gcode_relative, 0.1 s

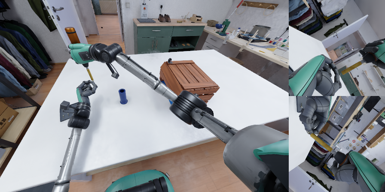R 681 151 1032, 96 26 -13, -28 95 -16, 0, tips 35 63 103, 20 37 68, 5 36 68, -9 32 64, -22 30 62. L 624 135 895, 70 -69 19, -70 -71 0, 0, tips 18 -39 106, 20 -51 108, 7 -44 64, -10 -42 58, -21 -41 52. Base. Head -14 37. Camera 163 -20 1243, 65 -19 -74, -23 -97 4

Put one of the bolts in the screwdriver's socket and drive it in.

T2 G91 G1 X-0.4 Y0.4 Z0.3 A-0.5 B0.2 C0.0 S0.0
T2 M100 (thumb) 1.0 -1.0 0.0
T2 M100 (index) 1.0 1.0 0.0
T2 M100 (middle) 0.0 -0.2 -1.8
T2 M100 (ring) -0.9 -0.8 -0.8
T2 M100 (little) -0.3 0.0 -0.9
